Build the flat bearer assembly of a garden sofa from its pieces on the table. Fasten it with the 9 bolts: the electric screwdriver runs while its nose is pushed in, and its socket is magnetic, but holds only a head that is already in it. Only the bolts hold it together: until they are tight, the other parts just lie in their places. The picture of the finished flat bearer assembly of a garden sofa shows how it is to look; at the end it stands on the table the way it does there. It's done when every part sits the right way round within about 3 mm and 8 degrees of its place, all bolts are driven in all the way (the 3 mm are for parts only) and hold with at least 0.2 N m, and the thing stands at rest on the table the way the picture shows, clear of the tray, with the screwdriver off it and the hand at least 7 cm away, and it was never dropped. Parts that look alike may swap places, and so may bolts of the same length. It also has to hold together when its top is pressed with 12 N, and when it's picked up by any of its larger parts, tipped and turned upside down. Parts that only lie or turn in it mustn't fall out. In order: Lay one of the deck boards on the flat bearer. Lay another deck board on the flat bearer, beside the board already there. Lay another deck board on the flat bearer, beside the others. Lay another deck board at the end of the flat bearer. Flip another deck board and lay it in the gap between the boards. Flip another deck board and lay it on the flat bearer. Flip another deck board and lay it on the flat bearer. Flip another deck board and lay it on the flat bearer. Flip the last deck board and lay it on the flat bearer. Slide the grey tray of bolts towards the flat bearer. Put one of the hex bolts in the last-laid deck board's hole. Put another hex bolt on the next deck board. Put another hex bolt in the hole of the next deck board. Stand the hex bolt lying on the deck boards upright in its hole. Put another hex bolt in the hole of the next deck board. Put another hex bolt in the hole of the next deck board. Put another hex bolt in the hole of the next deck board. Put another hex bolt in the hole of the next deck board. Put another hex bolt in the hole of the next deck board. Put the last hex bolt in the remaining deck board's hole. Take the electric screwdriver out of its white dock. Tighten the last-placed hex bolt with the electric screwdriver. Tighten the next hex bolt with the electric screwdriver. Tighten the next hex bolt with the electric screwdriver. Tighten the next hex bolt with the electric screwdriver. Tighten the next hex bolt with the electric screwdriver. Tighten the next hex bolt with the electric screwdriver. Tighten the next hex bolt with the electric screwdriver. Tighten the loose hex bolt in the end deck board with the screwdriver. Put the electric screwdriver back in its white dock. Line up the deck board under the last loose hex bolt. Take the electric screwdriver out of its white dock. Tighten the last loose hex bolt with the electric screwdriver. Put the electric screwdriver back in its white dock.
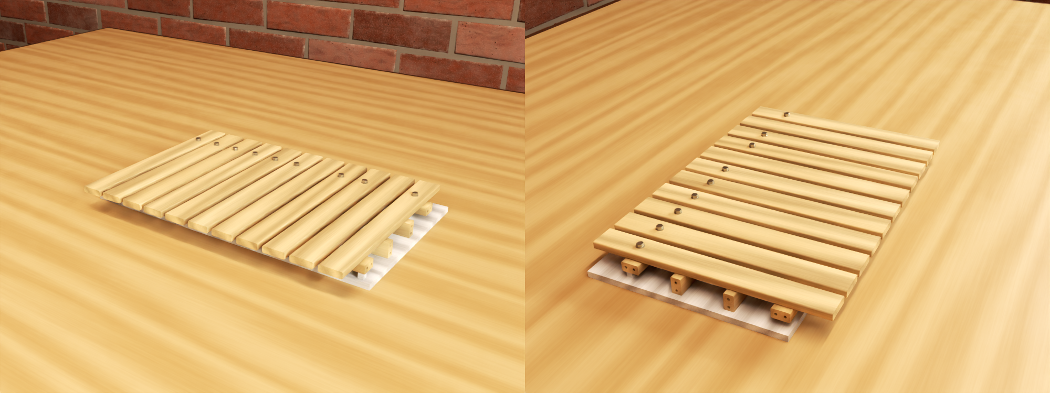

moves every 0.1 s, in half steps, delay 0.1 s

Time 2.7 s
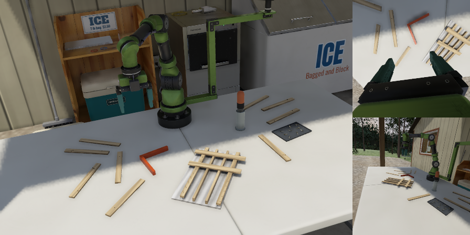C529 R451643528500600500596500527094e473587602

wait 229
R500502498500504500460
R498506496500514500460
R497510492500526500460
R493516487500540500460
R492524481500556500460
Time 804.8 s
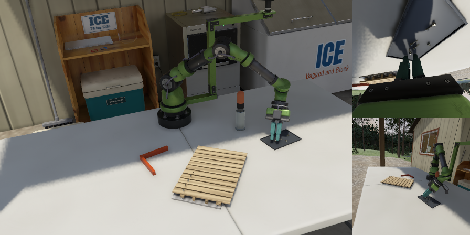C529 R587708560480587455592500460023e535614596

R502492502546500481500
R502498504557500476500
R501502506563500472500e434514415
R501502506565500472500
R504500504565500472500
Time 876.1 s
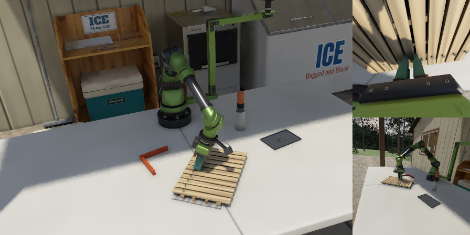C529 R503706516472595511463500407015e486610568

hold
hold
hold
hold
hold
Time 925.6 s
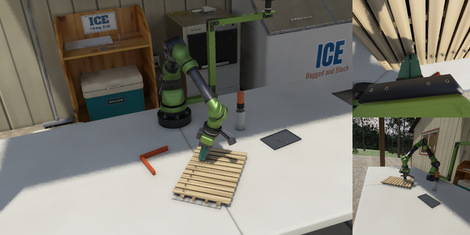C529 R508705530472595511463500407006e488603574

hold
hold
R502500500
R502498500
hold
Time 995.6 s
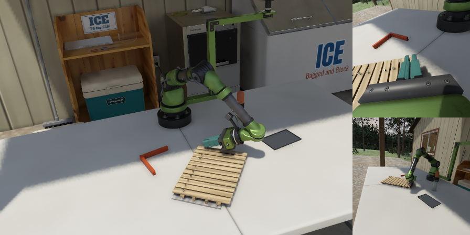C529 R512701550414537534537501593006e513628564

hold
hold
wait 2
R500504500
R500506500
hold
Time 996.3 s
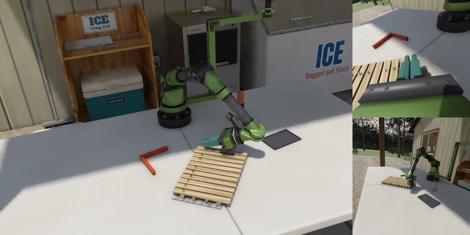C529 R512701550414537534537501593006e514628564

hold
hold
hold
hold
hold
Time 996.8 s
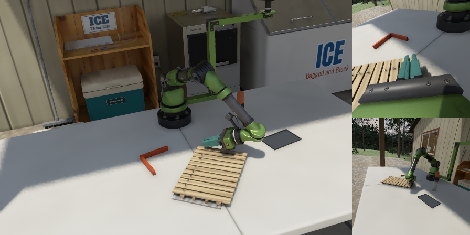C529 R512701550413537534537501593006e514628564

hold
hold
R500502502
R500498502
hold
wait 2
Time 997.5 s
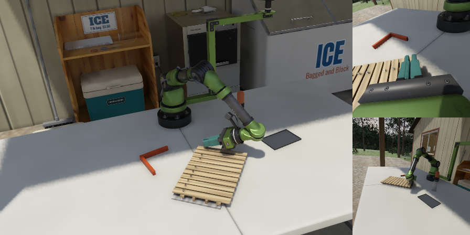C529 R512701551414537534537501593006e513627564

R500502502
R500506500
Re495508493
hold
hold
hold
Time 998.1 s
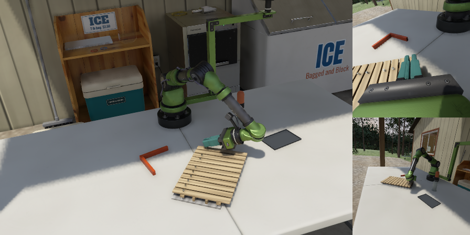C529 R512701551413537534537501593006e513628563

hold
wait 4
R498502500
R498500500
R498498500
R498498500
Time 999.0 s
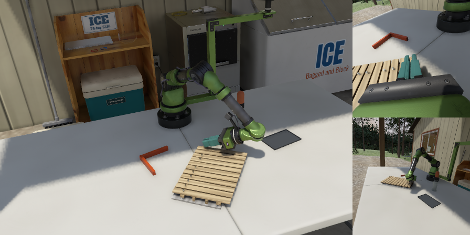C529 R511701551414537534537501593006e512628563

hold
R500502500
R500506500
hold
hold
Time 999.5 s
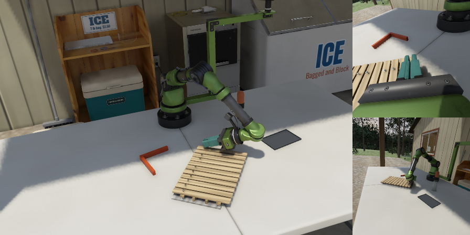C529 R511702551414537534537501593006e512628563

hold
hold
hold
hold
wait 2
R500502500
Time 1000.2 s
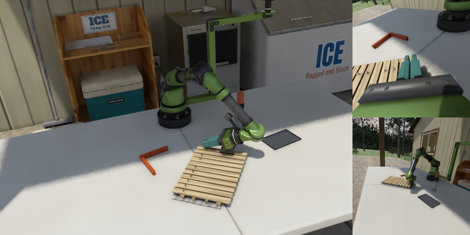C529 R511702551414537534537501593006e512628563

hold
R502502500
hold
hold
R500500500
hold
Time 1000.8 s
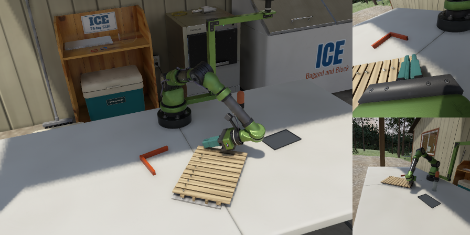C529 R511702551413537534536501593006e513629563

hold
hold
hold
R500500500500500500514
R500500500500500500509
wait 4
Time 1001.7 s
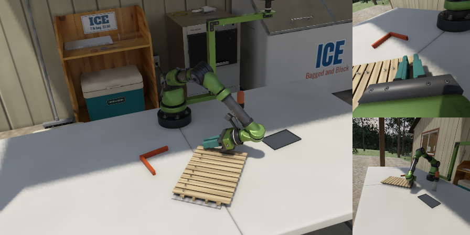C529 R511702551414537534537501593015e512629563

hold
hold
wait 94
R500496500
R500490500
R502478504500502498500
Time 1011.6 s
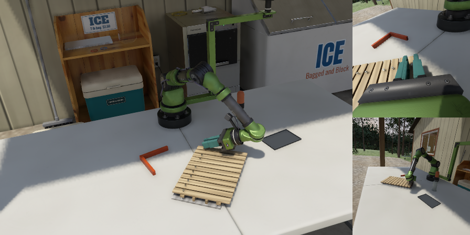C529 R511702551414537534537501593015e512628563

R507464511498506496540
R514452518495512491540
R523442526491518485540
R533434535490526481540
R540430540486530477540e453444523
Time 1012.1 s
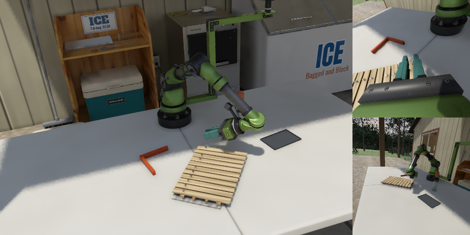C529 R515691554420545539544501590017e509619567

R544430543484532476526
R546430545482536476500
R548434547478538476500
R549440549474538475500
R553446552472540477500
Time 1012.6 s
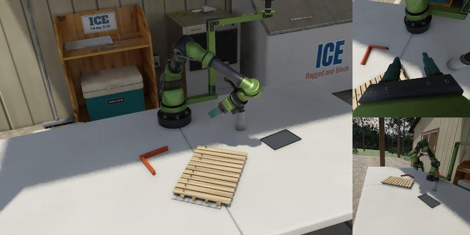C529 R528670568451571551573501569058e494600579

R559452554468544477500
R561460556464548478500
R559470554460550482500
R559482554457552484500
R561492554455552487500
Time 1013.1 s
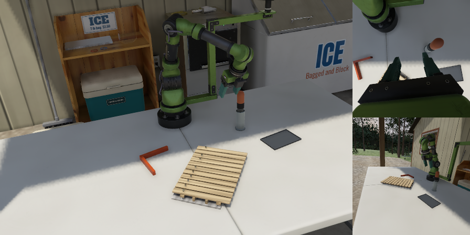C529 R544659583487593535595502531058e488585607

R555500550457548492500
R546504545462542494500
R535504536472534497500
R524504524480524498500
R513502513488512499500
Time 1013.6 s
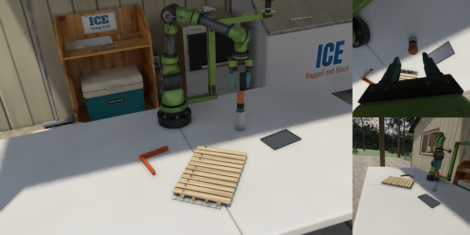C529 R556660595500600503600500492058e487583623

R506500505
hold
hold
hold
hold
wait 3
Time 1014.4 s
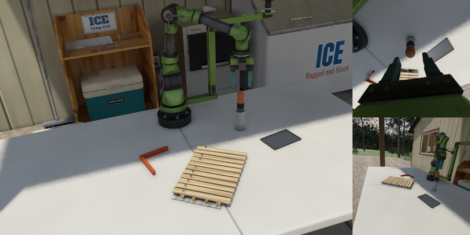C529 R557660596500600500599500489058e487583623

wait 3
R500502500
R498508500
R498514502
R498528502
R500542502
R500554502
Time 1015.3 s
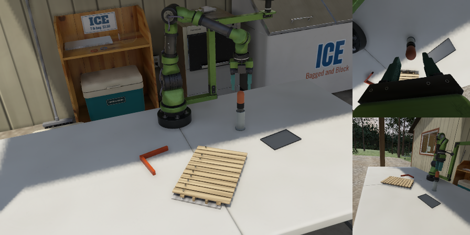C529 R557665596500600500599500489058e487583622

R500560500500500500500
R498560500
R498552500
R500542500
R500532498
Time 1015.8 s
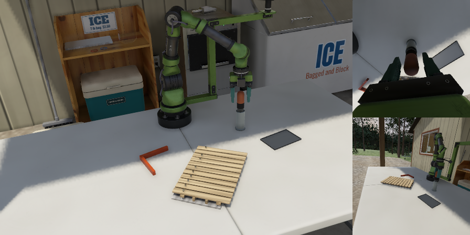C529 R557681596500600500599500489058e491585612

R500520500e504506478
R500512502
hold
hold
hold
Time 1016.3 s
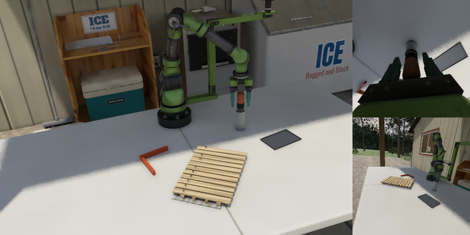C529 R557684596500600500599500489058e492585609

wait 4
R502500500500500500460
R502500500500500500460
R500500500500500500460
R500500500500500500460
R500500500500500500463
hold
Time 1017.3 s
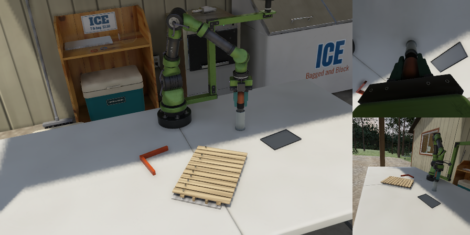C529 R557684596500600500599500489033e492585609

hold
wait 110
R500496500
R500490500
R500482500
R500474500
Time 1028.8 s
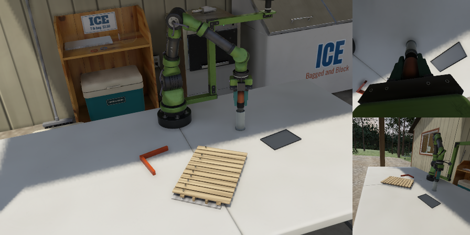C529 R557683596500600500599500489033e491585610

R498462500
R500452500
R502442500
R502436500
R498434498500504500500
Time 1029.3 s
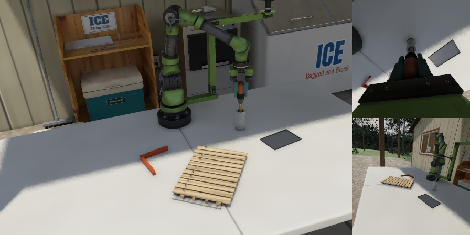C529 R557669596500600500599500489033e488583620

R493438491500510500500
R482448480500522500500
R471462469500536502500
R458480456500552502500
R447494446500564500500
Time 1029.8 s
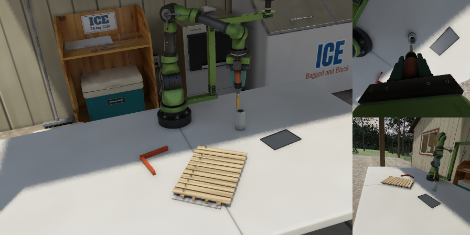C529 R551657589500600500593500462033e485583629

R443502442500570500500
R442508440500572500500
R440514440500574500500
R440520442500572500500
R441526442500572502500
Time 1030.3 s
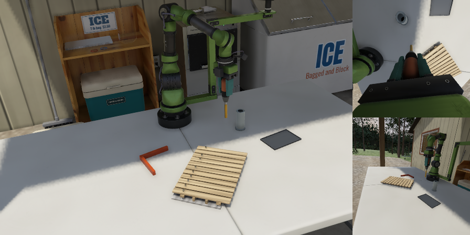C529 R534660573501600501547500412033e485583630

R443532442500572502500
R441538442498572500500
R441542444498570500500
R447538448500564500500
R456532457500554500500
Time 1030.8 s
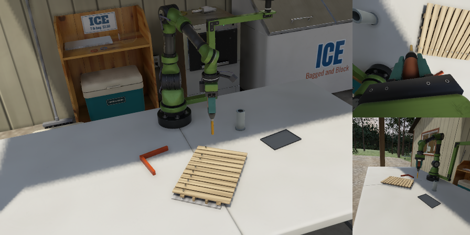C529 R519670558500600500482500402033e483583620

R469522469500538502500
R482512480500522502500
R493504491498510500500
R498500498
hold
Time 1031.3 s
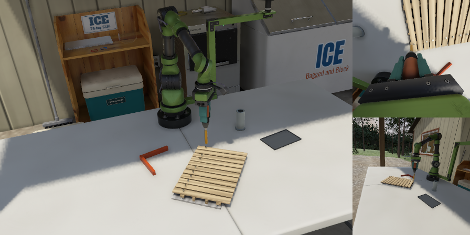C529 R514674553500600500463500407033e482583616

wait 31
R498500498
R497502494
R495502487
R495504485
R495508487
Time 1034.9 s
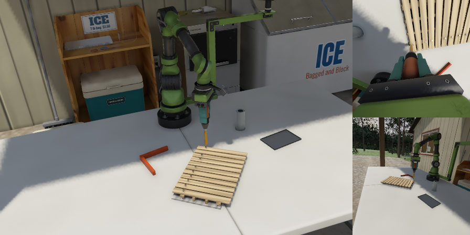C529 R513675551500600500463500407033e482584614

R497508494
R500506498
R500508500
R500510500
R500512500
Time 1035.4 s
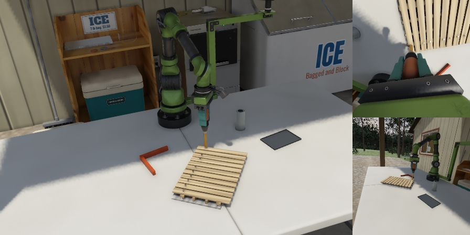C529 R513676550500600500463500407033e482584612

R500512502
R500510502
R500510500
hold
hold
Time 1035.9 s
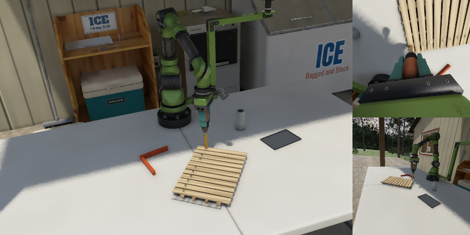C529 R513678549500600500463500407033e482584611

hold
hold
hold
hold
hold
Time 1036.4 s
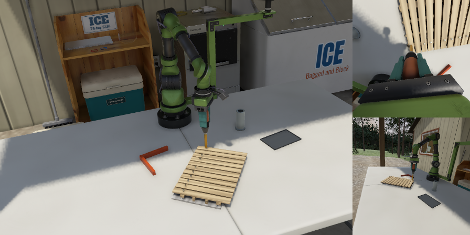C529 R513678550501600500463501407033e482584611

hold
hold
R498506500
R498508500
hold
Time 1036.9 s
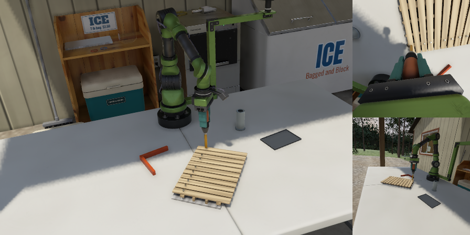C529 R513678549501600500463501407033e482584611

hold
hold
R498508500
hold
hold
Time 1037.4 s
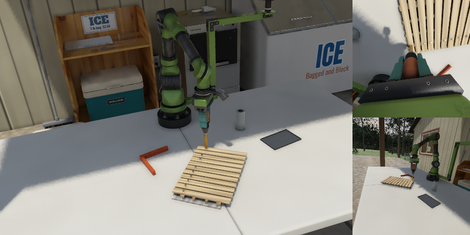C529 R513678549501600500463501407033e482584610

hold
hold
hold
hold
hold
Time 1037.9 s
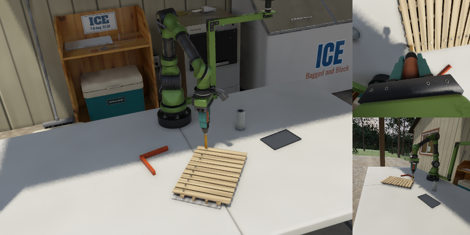C529 R513678549501600500463501407033e482584610

hold
hold
hold
hold
hold
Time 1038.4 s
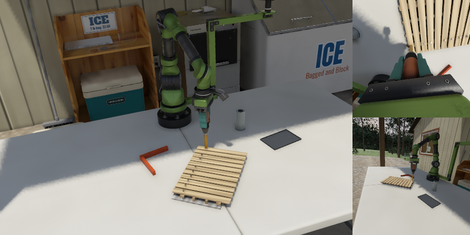C529 R513678549501600500463501407033e482584610

hold
hold
hold
hold
hold
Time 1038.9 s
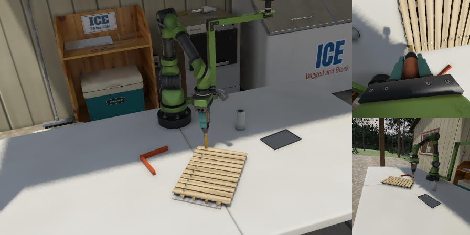C529 R513679549501600500463501407033e482584610

hold
hold
hold
hold
R498506500
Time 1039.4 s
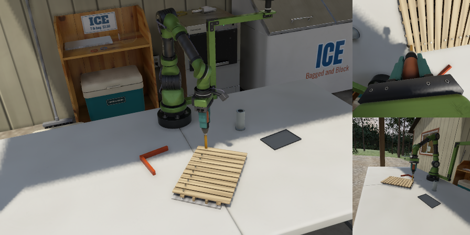C529 R513679549501600500463501407033e482584610

hold
hold
R498506500
hold
hold
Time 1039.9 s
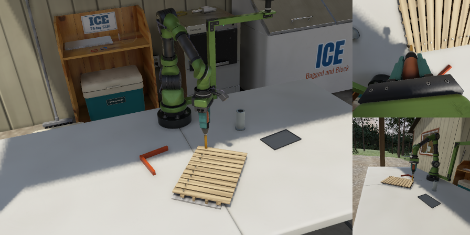C529 R513679549501600500463501407033e482584610

R500506500
hold
hold
R498506502
hold
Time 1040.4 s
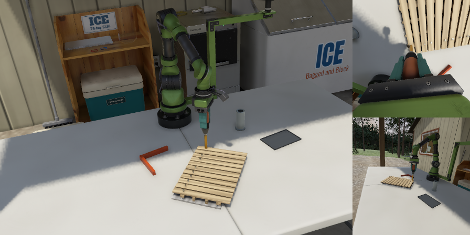C529 R513679550500600500463500407033e482584610

R500508502
hold
R500508500500500500500
hold
hold
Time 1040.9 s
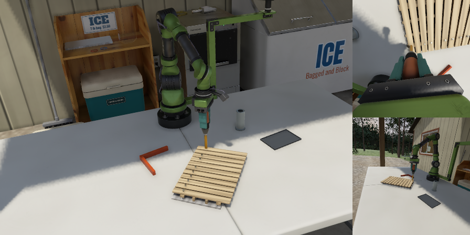C529 R513679550500600500463500407033e482584610

hold
hold
hold
hold
hold
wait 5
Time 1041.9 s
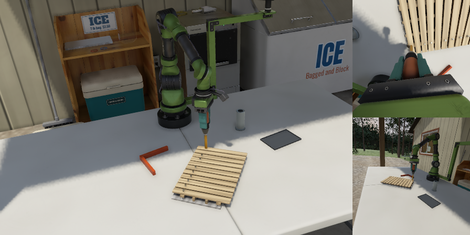C529 R513679550500600500463500407033e482584610

hold
hold
hold
hold
hold
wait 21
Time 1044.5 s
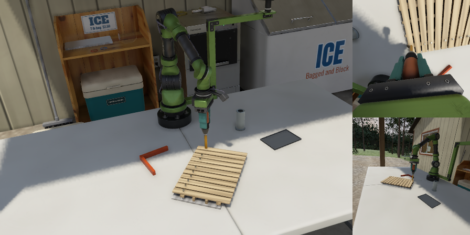C529 R513679550500600500463500407033e482584610

hold
hold
hold
hold
hold
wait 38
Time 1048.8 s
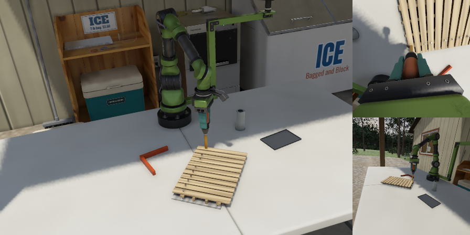C529 R513679550500600500463500407033e482584610

hold
hold
hold
hold
hold
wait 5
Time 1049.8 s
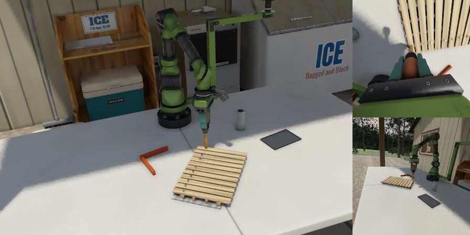C529 R513679550500600500463500407033e482584610

hold
hold
hold
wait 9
R500504500
R500502500
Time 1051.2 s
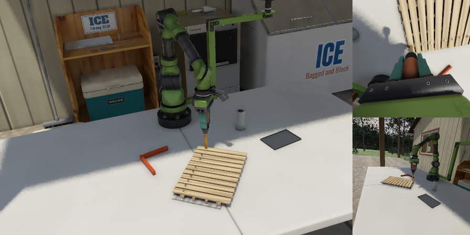C529 R513679550500600500463500407033e482584610

R496500496504500498500
R495498487513500495500
R490502477523500490500
R487506469529500487500e470526419
R485510466534500485500
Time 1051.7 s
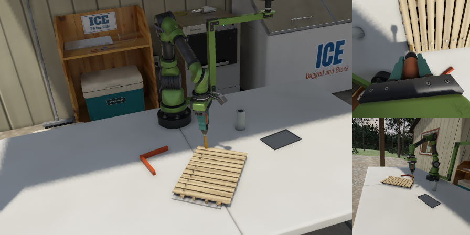C529 R511679545507598517464518409033e478588598

R485512464536500485500
R487512469531500487500
R488510475527502489500
R493500487
R498490498500500500500
